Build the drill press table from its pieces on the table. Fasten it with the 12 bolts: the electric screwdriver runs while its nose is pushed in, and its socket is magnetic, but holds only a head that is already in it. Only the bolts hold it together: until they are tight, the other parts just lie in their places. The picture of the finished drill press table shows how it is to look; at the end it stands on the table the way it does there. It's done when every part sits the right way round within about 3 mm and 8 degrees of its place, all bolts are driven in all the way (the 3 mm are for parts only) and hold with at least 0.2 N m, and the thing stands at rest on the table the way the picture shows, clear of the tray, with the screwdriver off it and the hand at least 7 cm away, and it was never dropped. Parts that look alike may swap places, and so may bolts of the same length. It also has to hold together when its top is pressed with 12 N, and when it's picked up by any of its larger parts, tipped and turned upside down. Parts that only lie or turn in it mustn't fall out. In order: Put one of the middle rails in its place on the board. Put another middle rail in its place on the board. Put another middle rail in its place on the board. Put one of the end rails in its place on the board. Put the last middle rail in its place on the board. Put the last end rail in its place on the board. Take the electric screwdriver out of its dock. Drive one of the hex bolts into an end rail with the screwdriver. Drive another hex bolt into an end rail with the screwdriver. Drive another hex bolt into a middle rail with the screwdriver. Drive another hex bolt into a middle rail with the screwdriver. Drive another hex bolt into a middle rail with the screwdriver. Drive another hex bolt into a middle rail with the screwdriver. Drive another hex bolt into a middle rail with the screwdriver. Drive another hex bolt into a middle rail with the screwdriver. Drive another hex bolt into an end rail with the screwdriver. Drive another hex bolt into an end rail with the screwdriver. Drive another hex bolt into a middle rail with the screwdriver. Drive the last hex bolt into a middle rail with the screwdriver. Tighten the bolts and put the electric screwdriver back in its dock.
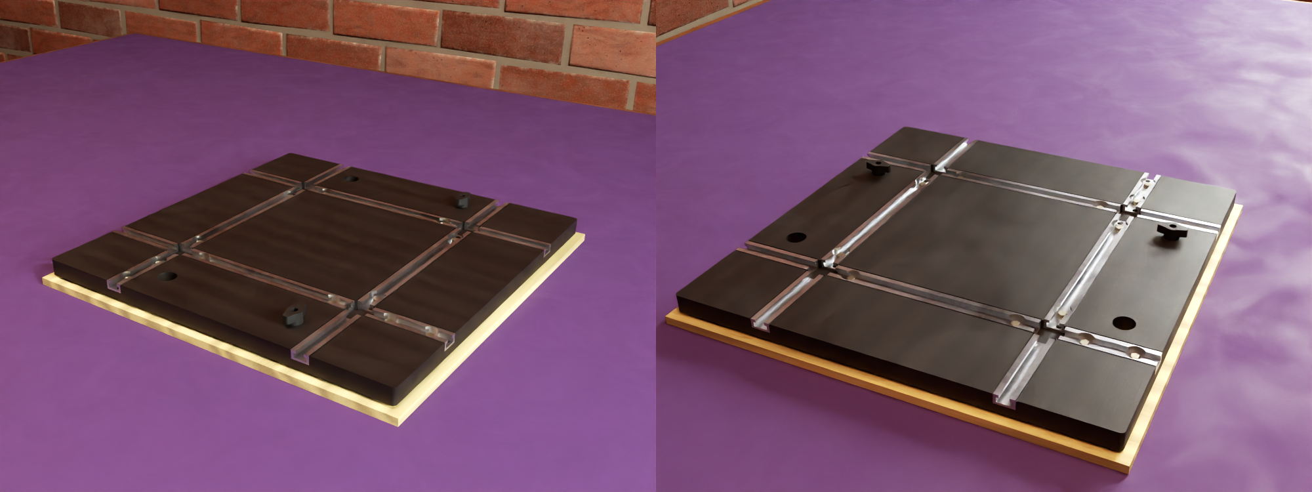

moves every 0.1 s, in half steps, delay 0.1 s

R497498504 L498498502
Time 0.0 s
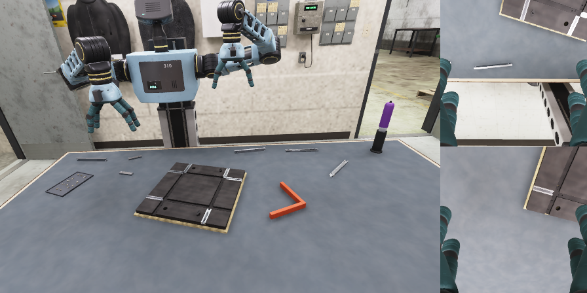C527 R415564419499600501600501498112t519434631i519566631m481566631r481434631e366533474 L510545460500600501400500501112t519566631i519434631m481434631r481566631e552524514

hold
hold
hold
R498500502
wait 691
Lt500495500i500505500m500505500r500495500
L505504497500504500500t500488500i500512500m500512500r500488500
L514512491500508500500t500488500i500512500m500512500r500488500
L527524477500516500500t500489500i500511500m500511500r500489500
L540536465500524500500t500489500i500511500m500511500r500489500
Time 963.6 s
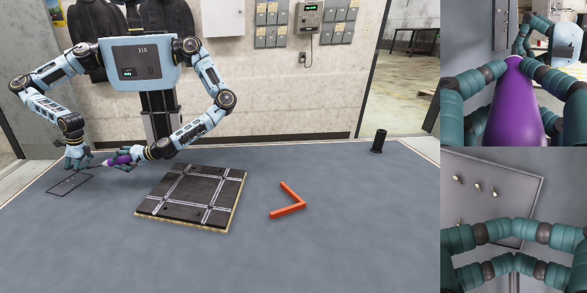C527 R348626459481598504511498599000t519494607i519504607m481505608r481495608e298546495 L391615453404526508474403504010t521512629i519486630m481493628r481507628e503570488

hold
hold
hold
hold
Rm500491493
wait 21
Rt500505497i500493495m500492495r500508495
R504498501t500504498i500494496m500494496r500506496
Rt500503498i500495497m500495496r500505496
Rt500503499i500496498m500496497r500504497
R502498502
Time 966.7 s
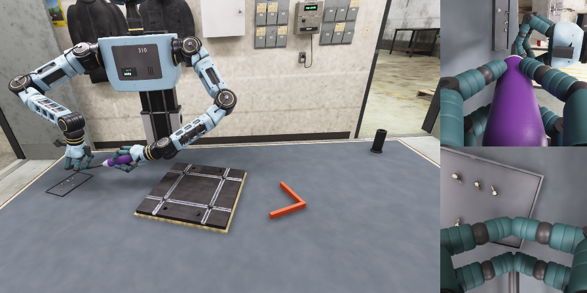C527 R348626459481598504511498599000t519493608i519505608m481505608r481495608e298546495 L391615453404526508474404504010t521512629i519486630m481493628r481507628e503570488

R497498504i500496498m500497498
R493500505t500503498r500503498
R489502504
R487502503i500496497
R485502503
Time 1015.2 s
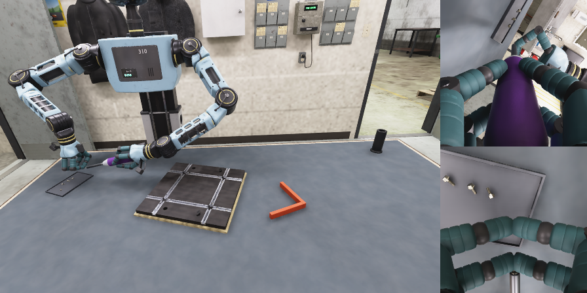C527 R346627460503600499514501599000t519494609i519506608m481505608r481495608e291542505 L391614453404527509472416454009t521512630i519487630m481493628r481507628e504568485

R488504499
R492504500
hold
R498500502
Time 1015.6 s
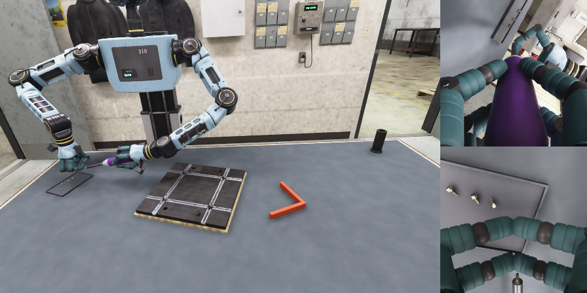C527 R344628459503600499514501599000t519494609i519506608m481505608r481495608e290542506 L391614453404527509472416454009t521512630i519487630m481493628r481507628e504568485

hold
hold
hold
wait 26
R500498500500504500500t500501499i500499499m500500499r500500499 L507494497494502499500
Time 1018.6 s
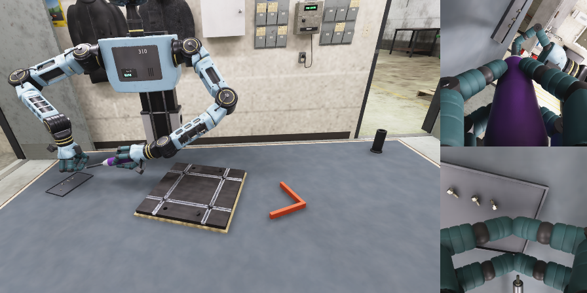C527 R344628459503600499514501599000t519494609i519506608m481505608r481495608e290542506 L391614453404527509472416454009t521512630i519487630m481493628r481507628e504568485

R498496498502510502500t500498500i500502500m500503501r500497501 L513488495489502496500
R494494491504518503500t500496500i500505501m500505501r500494501 L527476487480506490500
R489490483505526505500t500496500m500505501 L539466482470510486500
R486490477507536506500r500496501e508498479 L550452476459516481500
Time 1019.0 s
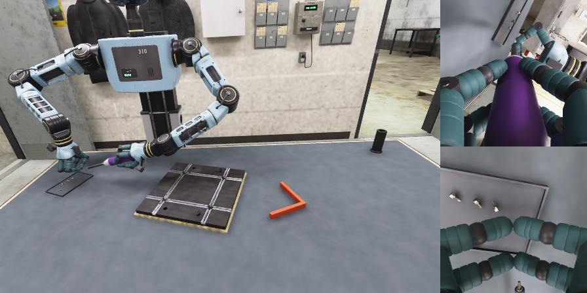C527 R343628458502600500520499598002t519491609i519509609m481508608r481492608e290542506 L393612452405531509468414461009t521512630i519487630m481493628r481507628e506566484

R485488472509544508500 L560442470450520477500
R486490470508550510500 L565436465445524472500e543406470
R484492470510552512500 L565434463441528469500
R484494468508552512500 L564434460441532469500
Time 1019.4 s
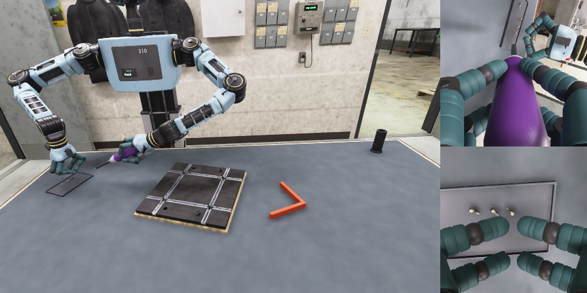C527 R340626453498600505544496590005t519489609i519511609m481511609r481489609e292542502 L403604446412546508453412490009t521512630i519487630m481493628r481507628e513554480

R482494468508554512500 L564436460443536470500
R482498468507554514500 L562442460445540468500
R482500468507552514500 L562446460447542469500
R483504472505548513500 L557450461449544469500
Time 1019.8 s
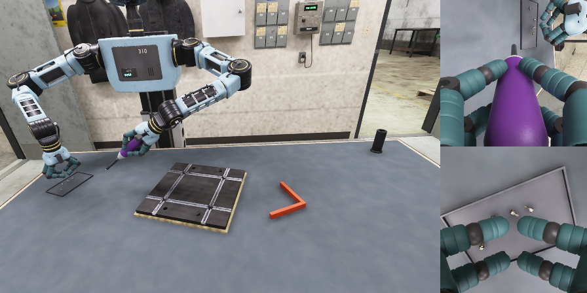C527 R337626448494599511570496572005t519489609i519511609m481511609r481489609e295544498 L414594440423564507440425528009t521512630i519487630m481493628r481507628e518540478

R487510475503542513500 L557454461451546469500
R492516482502532511500 L553456462454548468500
R493522486502524509500 L551460464458550467500
R495526493501514506500 L549462463460552467500e484460478
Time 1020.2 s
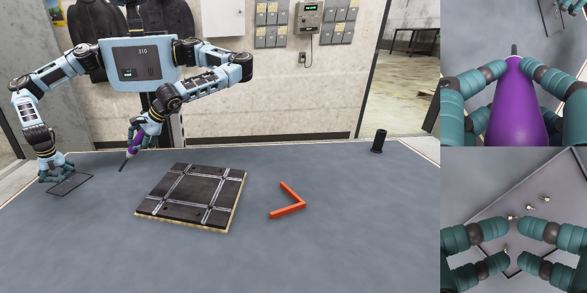C527 R335628443490598516584499554005t519489609i519511609m481511609r481489609e298546494 L423588433438578506441448562009t521512630i519487630m481493628r481507628e519533476

R498526498 L547468461462554467500
R500522500 L547474461464556466500
R500516502 L545480460468558467500
L545484462471560465500
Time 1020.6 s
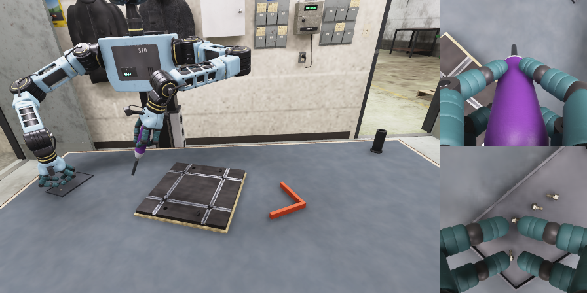C527 R335632442489598517587501550005t519489609i519511609m481511609r481489609e300548492 L431583427455589504457474587009t521512630i519487630m481493628r481507628e516527473

L542486464474562466500
L542490464476562466500
R502500502500502500500 L540492464481562465500
L538498467484560468500e465480474
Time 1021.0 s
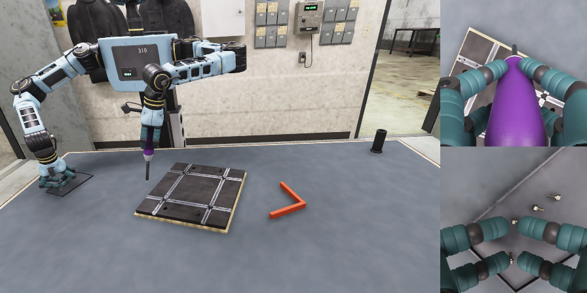C527 R335633442489598517587501550005t519489609i519511609m481511609r481489609e301549492 L439582420474596503487494599009t521512630i519487630m481493628r481507628e512524470

L535504471486556468500
L530514476491548474500
R500498502 L524522483494538478500
L517526489497526485500
